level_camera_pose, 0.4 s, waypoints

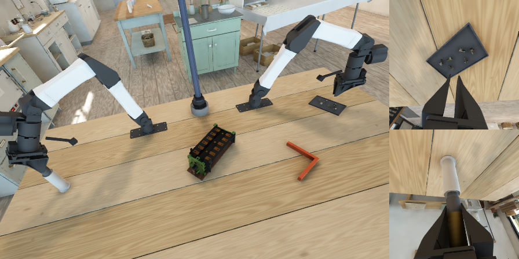R -635 532 393, -42 79 -44, 72 -1 -69, 30. L 640 606 786, 17 98 -3, 16 0 99, 16. Camera 682, -8 70 71, 99 11 0
R341633348458579456572499431030 L660652446517598497516500599016

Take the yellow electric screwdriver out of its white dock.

R341633348458579456572499431025
